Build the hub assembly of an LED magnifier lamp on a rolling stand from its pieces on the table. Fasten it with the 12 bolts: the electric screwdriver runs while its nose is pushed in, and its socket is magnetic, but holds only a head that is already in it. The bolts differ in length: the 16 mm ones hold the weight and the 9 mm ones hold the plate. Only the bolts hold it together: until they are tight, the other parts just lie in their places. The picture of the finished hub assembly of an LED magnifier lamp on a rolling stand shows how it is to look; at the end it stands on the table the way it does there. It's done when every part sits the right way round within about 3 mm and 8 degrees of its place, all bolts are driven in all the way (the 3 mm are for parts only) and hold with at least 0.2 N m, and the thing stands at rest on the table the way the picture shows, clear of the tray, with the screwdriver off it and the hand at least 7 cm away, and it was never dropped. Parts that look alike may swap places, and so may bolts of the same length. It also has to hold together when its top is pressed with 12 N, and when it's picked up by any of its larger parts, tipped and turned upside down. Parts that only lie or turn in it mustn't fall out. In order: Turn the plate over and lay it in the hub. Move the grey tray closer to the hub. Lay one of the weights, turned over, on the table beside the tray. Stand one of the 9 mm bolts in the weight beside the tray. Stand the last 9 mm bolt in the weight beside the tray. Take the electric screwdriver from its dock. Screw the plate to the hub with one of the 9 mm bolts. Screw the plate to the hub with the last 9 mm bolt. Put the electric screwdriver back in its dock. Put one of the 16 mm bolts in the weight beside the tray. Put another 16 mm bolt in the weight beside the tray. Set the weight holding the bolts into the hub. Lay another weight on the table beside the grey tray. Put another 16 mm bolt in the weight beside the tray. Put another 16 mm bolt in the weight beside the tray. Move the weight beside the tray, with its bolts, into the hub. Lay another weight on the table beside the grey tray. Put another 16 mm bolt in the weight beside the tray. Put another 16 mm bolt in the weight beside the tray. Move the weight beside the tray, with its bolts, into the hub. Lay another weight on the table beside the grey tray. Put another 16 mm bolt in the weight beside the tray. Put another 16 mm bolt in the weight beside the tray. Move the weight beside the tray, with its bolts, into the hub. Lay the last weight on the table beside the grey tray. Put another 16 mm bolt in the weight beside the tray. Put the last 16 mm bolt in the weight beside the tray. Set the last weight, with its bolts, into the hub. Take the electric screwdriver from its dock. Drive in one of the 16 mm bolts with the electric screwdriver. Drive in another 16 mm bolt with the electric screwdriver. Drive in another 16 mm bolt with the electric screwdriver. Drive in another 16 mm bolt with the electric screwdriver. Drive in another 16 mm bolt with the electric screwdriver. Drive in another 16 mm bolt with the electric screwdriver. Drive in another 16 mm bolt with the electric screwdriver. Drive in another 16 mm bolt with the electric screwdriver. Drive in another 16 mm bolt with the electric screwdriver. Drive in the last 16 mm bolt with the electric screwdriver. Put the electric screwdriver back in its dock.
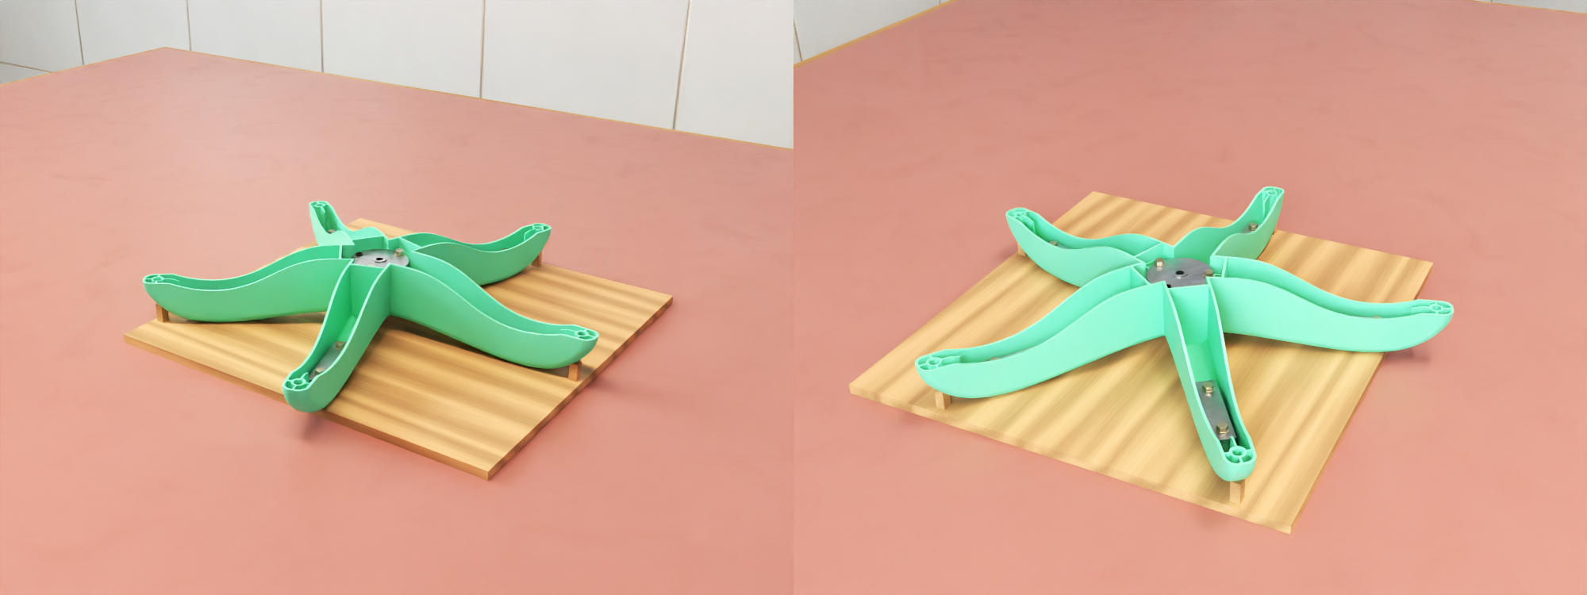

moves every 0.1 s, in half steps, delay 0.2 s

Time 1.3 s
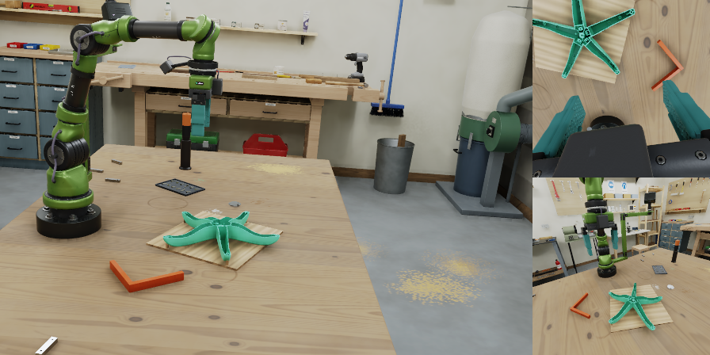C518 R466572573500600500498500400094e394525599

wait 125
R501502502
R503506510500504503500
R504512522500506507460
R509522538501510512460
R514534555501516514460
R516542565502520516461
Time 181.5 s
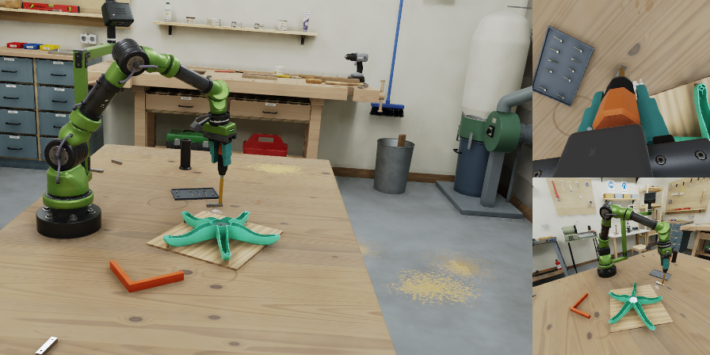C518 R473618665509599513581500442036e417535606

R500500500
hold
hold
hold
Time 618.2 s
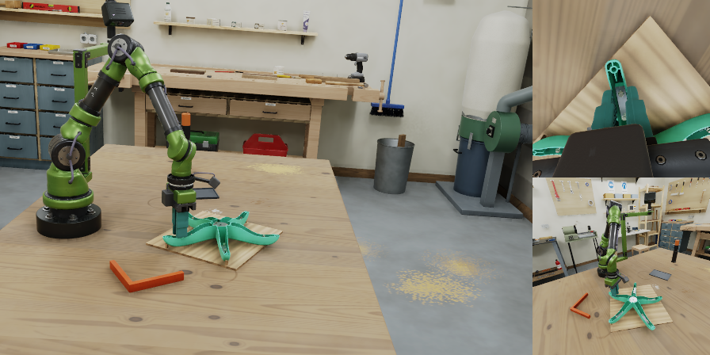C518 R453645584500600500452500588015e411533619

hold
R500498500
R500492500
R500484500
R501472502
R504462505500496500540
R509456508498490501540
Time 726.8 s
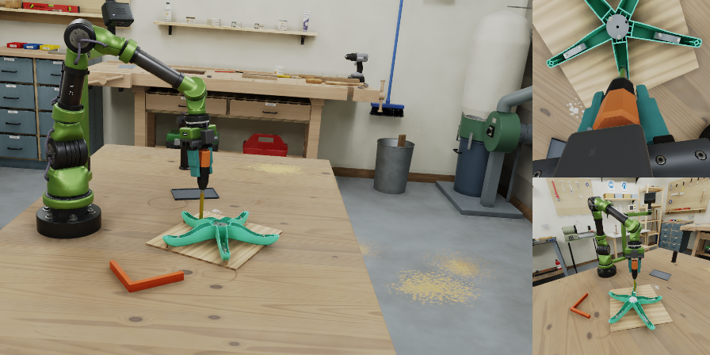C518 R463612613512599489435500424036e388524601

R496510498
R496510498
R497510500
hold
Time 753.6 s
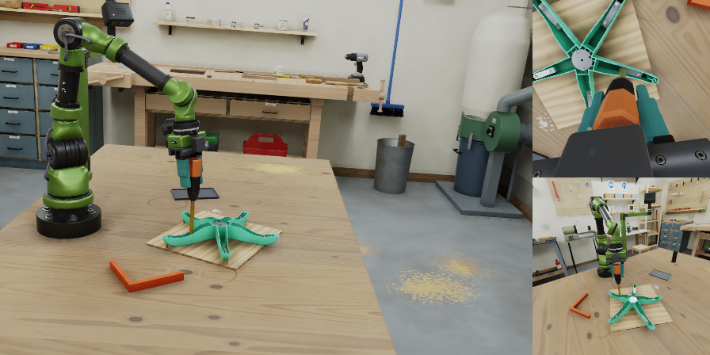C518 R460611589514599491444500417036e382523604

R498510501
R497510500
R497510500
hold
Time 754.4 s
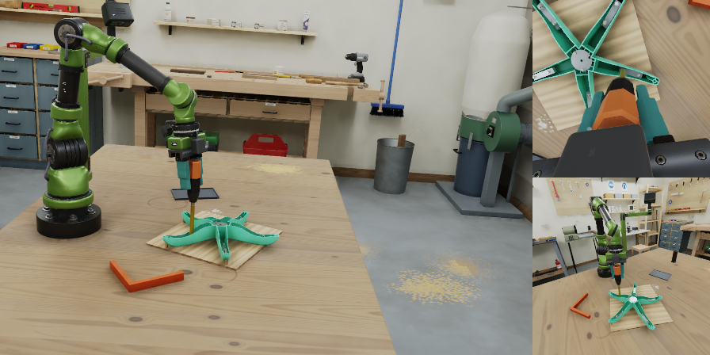C518 R460613589514599491444500417036e382523604

R497510500
hold
hold
hold
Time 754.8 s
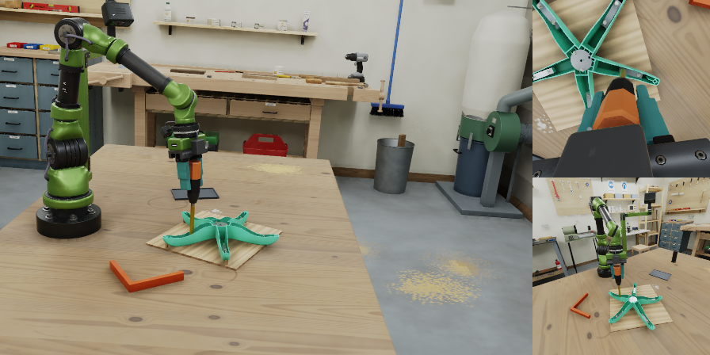C518 R460613589514599490444500417036e382523604

hold
hold
hold
hold
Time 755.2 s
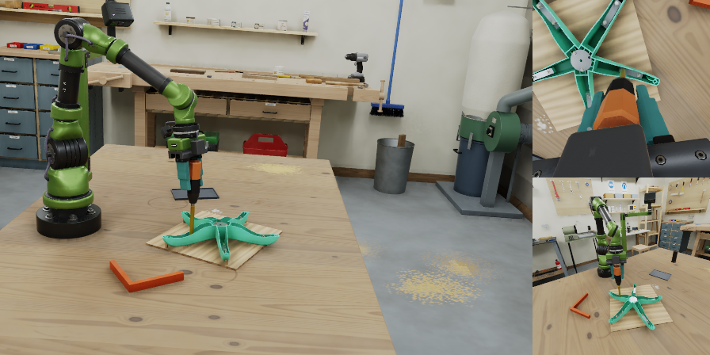C518 R460613589514599491444500417036e382523604

hold
R498510501
hold
hold
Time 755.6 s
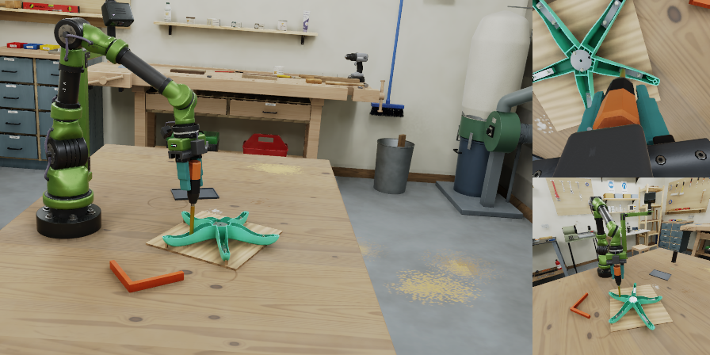C518 R460613589514599491444500417036e382523604

R499510498
hold
hold
hold
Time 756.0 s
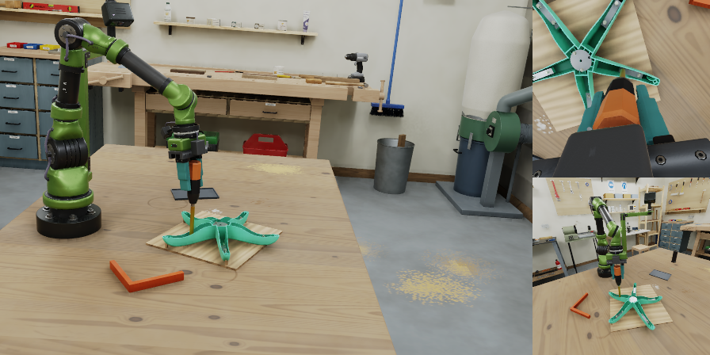C518 R460614589514599490444500417036e383523604

hold
hold
R498510501
hold
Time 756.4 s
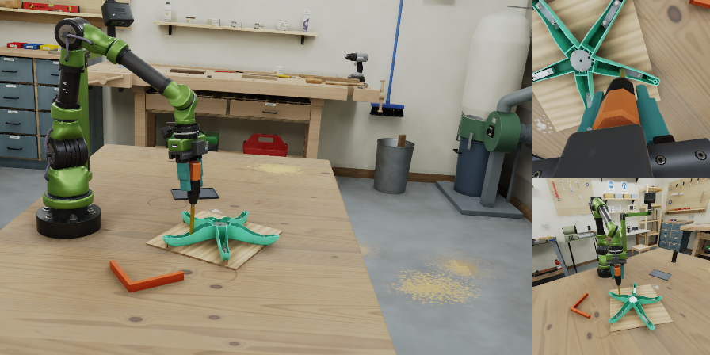C518 R460614589514599491444500417036e383523603

hold
hold
hold
hold
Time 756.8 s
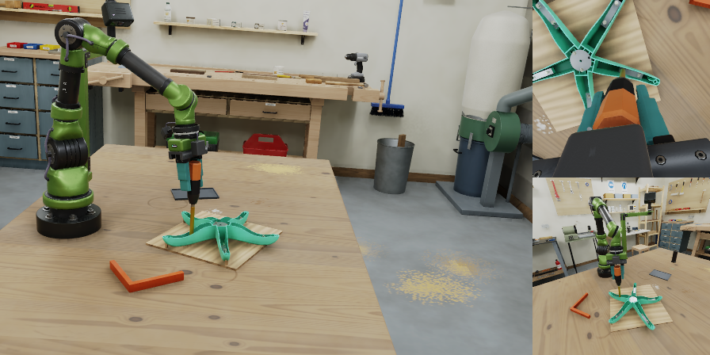C518 R460614589514599490444500417036e383523603

hold
hold
R499508498
hold
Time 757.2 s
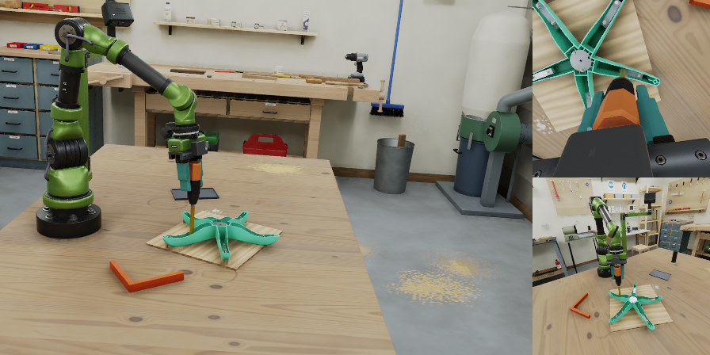C518 R460614589514599490444500417036e383523603

R497510500
hold
hold
hold
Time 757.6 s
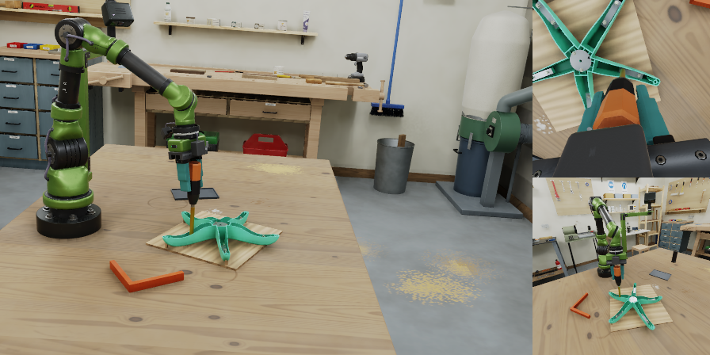C518 R460614589514599491444500417036e383523603

R500510500
hold
hold
hold
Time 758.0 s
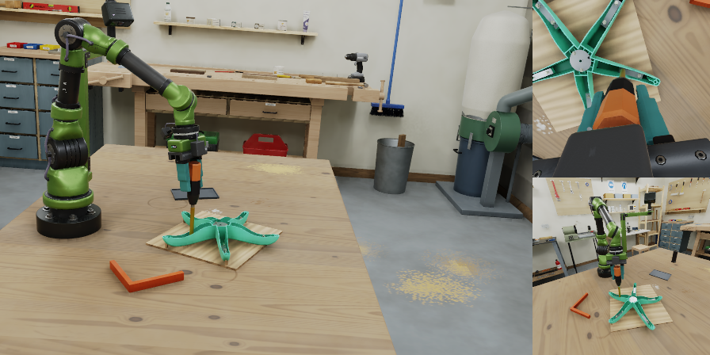C518 R460614589514599491444500417036e383523603

hold
hold
hold
R497510500
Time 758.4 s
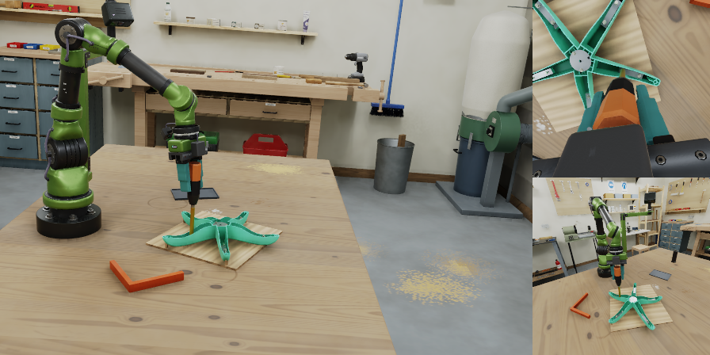C518 R460614589514599490444500417036e383523603

hold
hold
hold
hold
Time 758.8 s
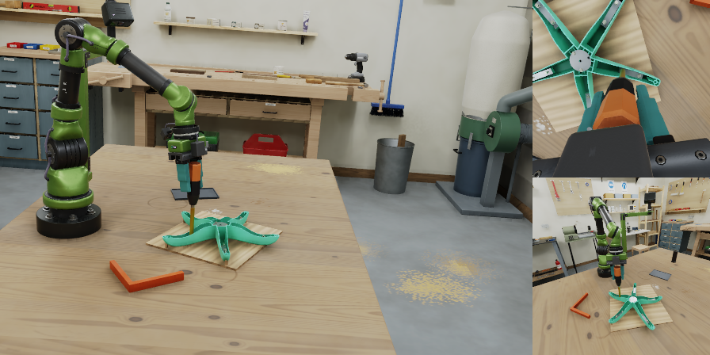C518 R460615589514599490444500417036e383523603

hold
hold
hold
hold
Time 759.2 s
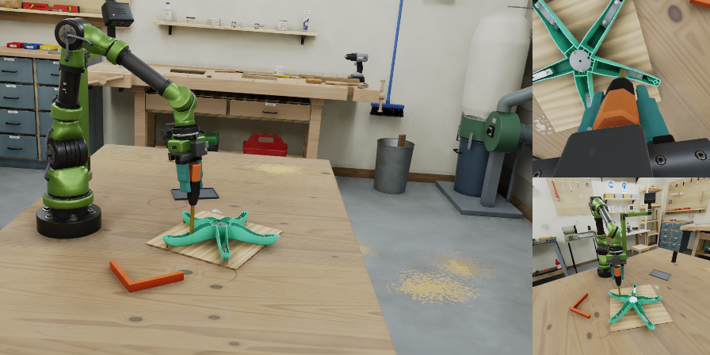C518 R460615589514599491444500417036e383523603

hold
hold
hold
hold
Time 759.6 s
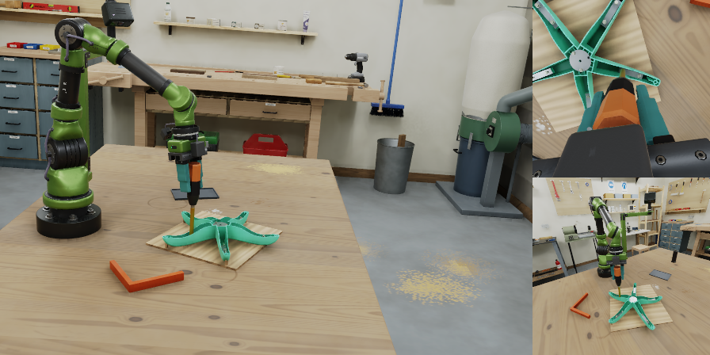C518 R460615589514599491444500417036e383523603

hold
R500506500
R500500500
R500498500500498500500
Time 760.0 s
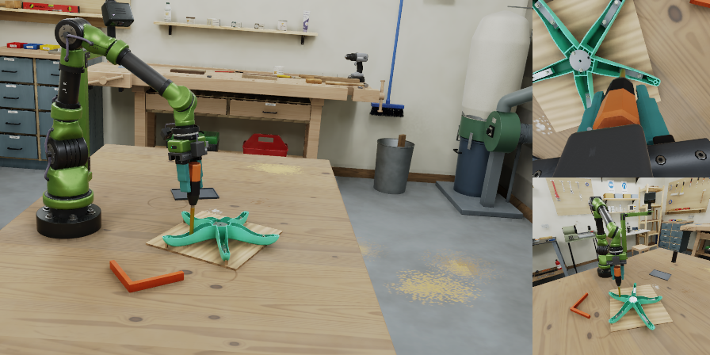C518 R460615589514599491444500417036e383523603

R500500500500494500500
R500500500500492500500
R500496500
R500492500
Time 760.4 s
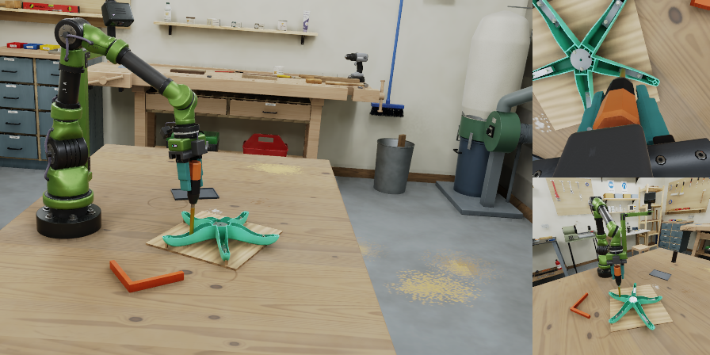C518 R460614589514599491446500416036e383523604

R500486500500498500500
R500486500
R500492500
hold
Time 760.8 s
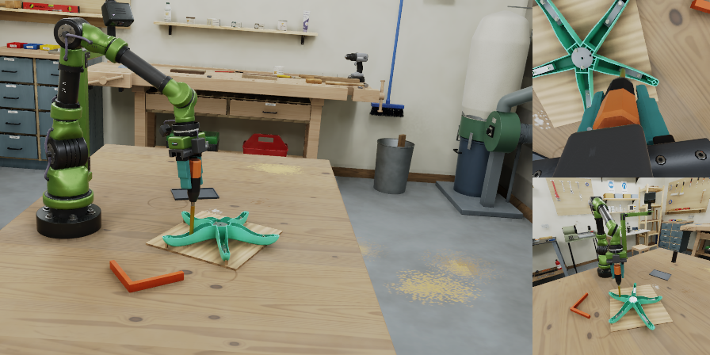C518 R460612589514599491448500415036e382523604

R500498500
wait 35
R500496500
R500490500
R500482500
R500470500
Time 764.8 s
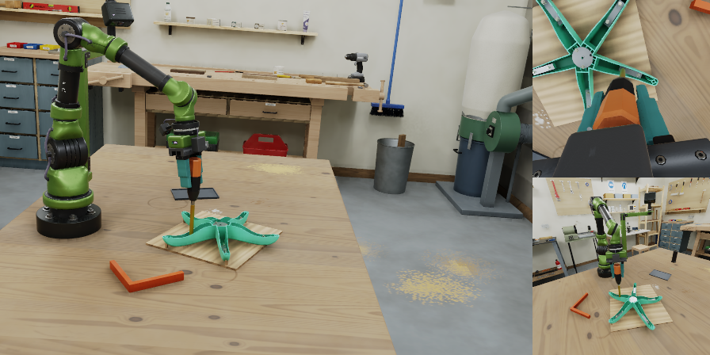C518 R460611589514599491448500414036e382523605

R503462498
R510458490
R523462480
R540476467
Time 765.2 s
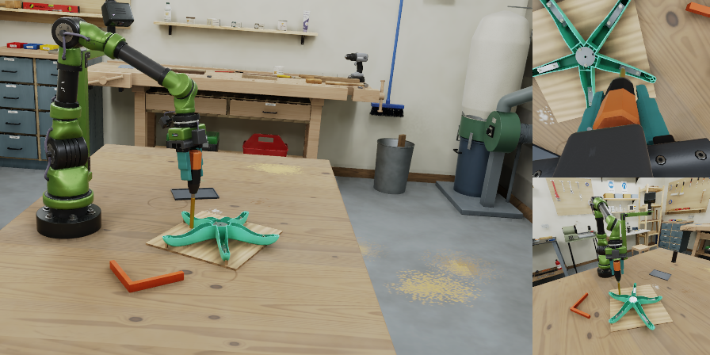C518 R460606589514599491448500415036e380522606

R553488458
R560498453
R563508450
R561516452
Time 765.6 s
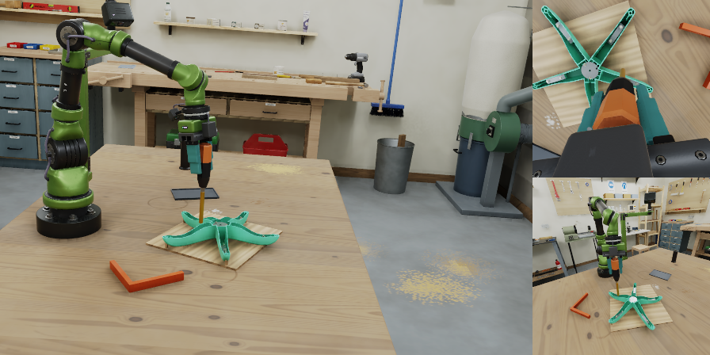C518 R468600582514599491448500415036e386524600

R553520458
R540524467
R526522481
R513516490
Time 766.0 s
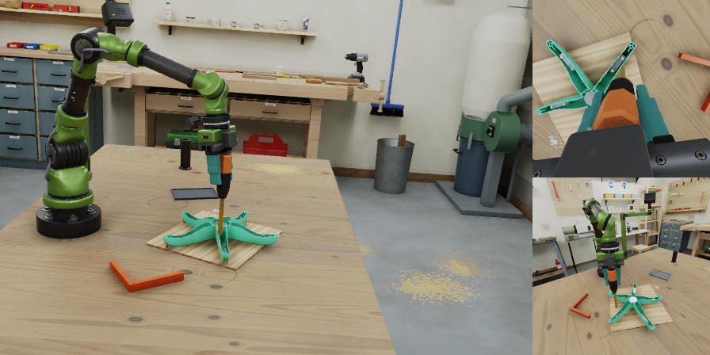C518 R482604571514599491448500415036e400530587

R503508498
R500504500
hold
hold
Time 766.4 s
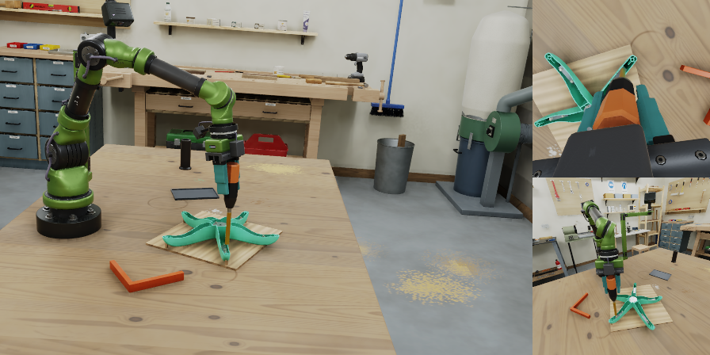C518 R485608569514599491448500415036e402531585

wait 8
R500500503
R498504504
R497506502
R497508502
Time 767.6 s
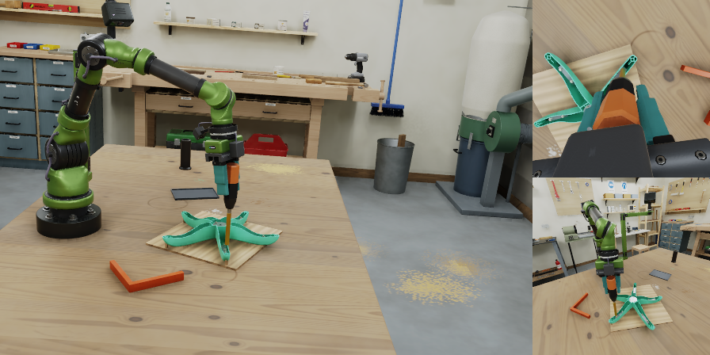C518 R485608569514599491448500415036e402531585

R495508504
R498506504
R498504501
R498504501
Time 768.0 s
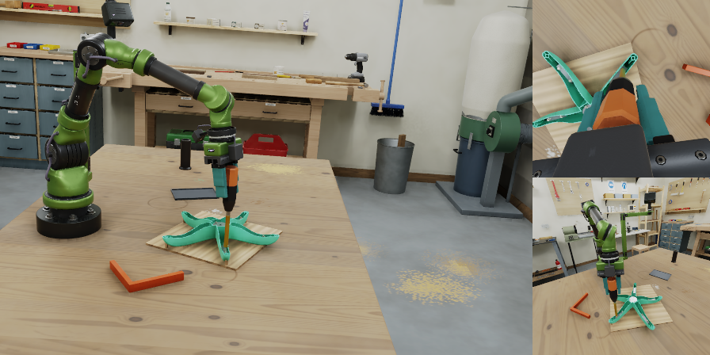C518 R484610570514599491448500414036e402531586

R500504500
R500504500
R500506500
R500508500
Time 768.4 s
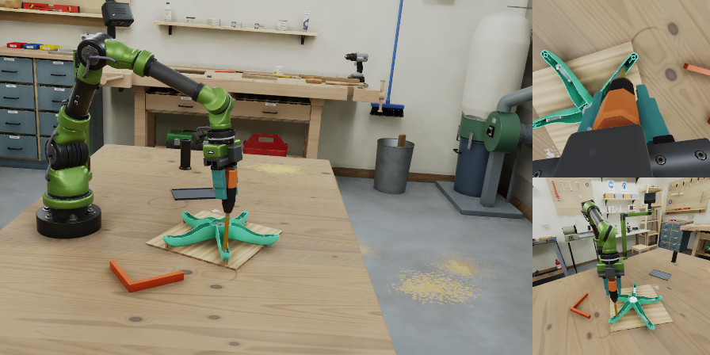C518 R484611570514599491448500415036e402531586

R500512500
R498508501
R498506501
R500508500
